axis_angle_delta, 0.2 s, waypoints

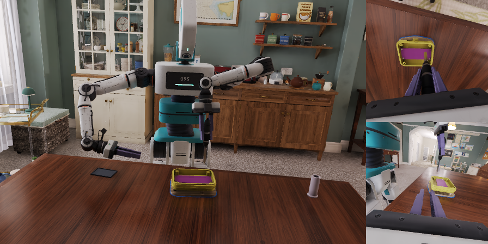R 350 -228 115, -1 98 -21, 100 1 0, 20. L 425 104 247, 33 5 -94, -17 98 0, 30. Base. Camera 1744 -78 718, -96 5 -29, 4 100 4

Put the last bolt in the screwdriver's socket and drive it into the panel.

right position: 0.0 0.1 -0.1; rotation: 0.44 0.53 -0.73 0.4
left position: 1.3 2.7 -3.1; rotation: 0.60 -0.04 0.80 0.9; gripper: 0.0
